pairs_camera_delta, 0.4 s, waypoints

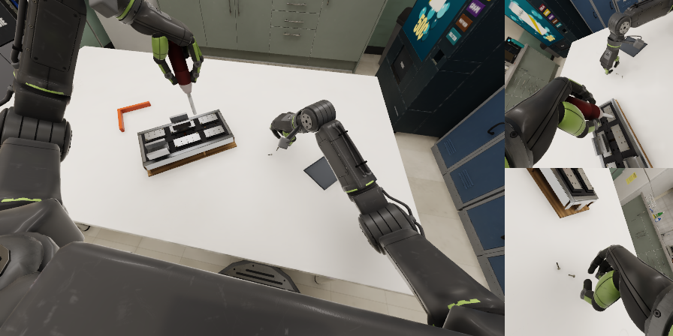R 107 -100 684, 14 43 89, -67 -63 40, 4, tips 18 33 106, 18 60 108, 7 44 74, -10 40 66, -21 39 59. L -158 -214 446, -4 55 84, -89 37 -29, 27, tips 16 -23 124, 24 -64 126, 6 -65 125, -10 -43 57, -22 -42 51. Base. Head 12 56. Camera 553, 0 -56 -83

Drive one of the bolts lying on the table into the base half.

R: position x=+0 y=+5 z=+18 rotation rx=-5.9 ry=-7.2 rz=+6.2 grip=-1 thumb thumb_x=+0 thumb_y=+0 thumb_z=+0 index index_x=+0 index_y=+0 index_z=+0 middle middle_x=+0 middle_y=+0 middle_z=+0 ring ring_x=+0 ring_y=+0 ring_z=+0 little little_x=+0 little_y=+0 little_z=+0 | L: position x=-1 y=+0 z=+0 rotation rx=-0.4 ry=+0.3 rz=-0.2 grip=-15 thumb thumb_x=+1 thumb_y=-15 thumb_z=-3 index index_x=-1 index_y=+8 index_z=-2 middle middle_x=+0 middle_y=+6 middle_z=-2 ring ring_x=+0 ring_y=+1 ring_z=-1 little little_x=+1 little_y=+1 little_z=+1 | base forward=+0 left=-1 turn_left=+0.0 | head pan=+0.5 tilt=-0.1
